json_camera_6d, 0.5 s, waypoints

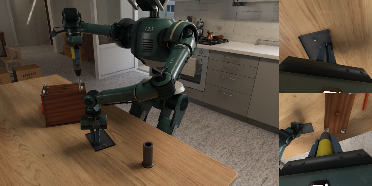R -306 -156 1010, 1 93 37, -55 -31 78, 37. L -198 216 944, 0 92 38, -100 3 -7, 8. Base. Camera 577, 1 -93 -38
{"right": {"position": [-0.306, -0.156, 1.010], "rotation": [-0.837, 0.212, -0.505, -0.547, -0.308, 0.778], "gripper": 0.037}, "left": {"position": [-0.198, 0.216, 0.944], "rotation": [0.080, 0.381, -0.921, -0.997, 0.031, -0.074], "gripper": 0.008}, "base": [0.000, 0.000, 0.000]}

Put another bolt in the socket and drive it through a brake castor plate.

{"right": {"position": [-0.306, -0.164, 1.006], "rotation": [-0.837, 0.210, -0.506, -0.547, -0.308, 0.778], "gripper": 0.001}, "left": {"position": [-0.198, 0.223, 0.947], "rotation": [0.080, 0.381, -0.921, -0.997, 0.030, -0.074], "gripper": 0.009}, "base": [0.000, 0.000, 0.000]}
